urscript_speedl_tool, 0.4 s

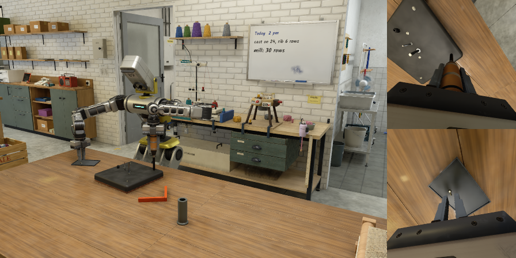R -687 628 1813, 0 100 -1, 58 1 81, 15. L -212 487 1601, -1 100 -1, 100 1 2, 35. Base. Camera 666, 0 24 97, 100 0 0

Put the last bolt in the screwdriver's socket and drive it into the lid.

speedl(in_tool([0.000, 0.000, 0.000, 0.00, 0.00, 0.00]), a=5) # right
rq_move(220) # right
speedl(in_tool([-0.003, -0.004, 0.000, 0.00, 0.00, 0.00]), a=5) # left
rq_move(196) # left
set_base([0.000, 0.000, 0.000])
